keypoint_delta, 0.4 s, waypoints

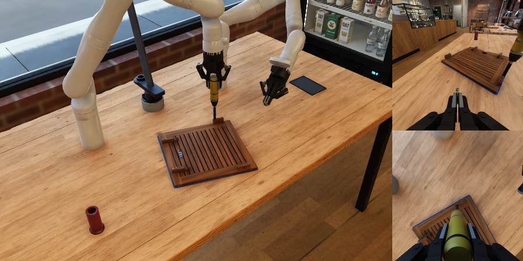R 39 803 1355, 2 100 1, 97 -1 -26, 33. L 257 903 1377, -47 47 -75, -84 1 54, 2. Camera 1770, -2 61 80, 100 4 0

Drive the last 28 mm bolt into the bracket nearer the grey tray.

R500503499511500499491500504 L501499500503501497496501501
